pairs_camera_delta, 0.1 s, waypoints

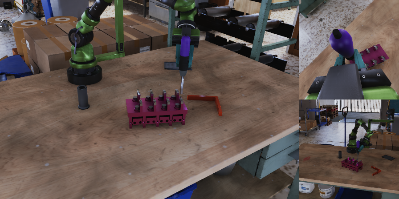R 120 -129 1016, -10 95 -28, -99 -8 9, 31. Camera 631, 2 -87 -49

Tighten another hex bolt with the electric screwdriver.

position x=-1 y=+4 z=+2 rotation rx=+0.0 ry=-0.1 rz=+0.2 grip=-31
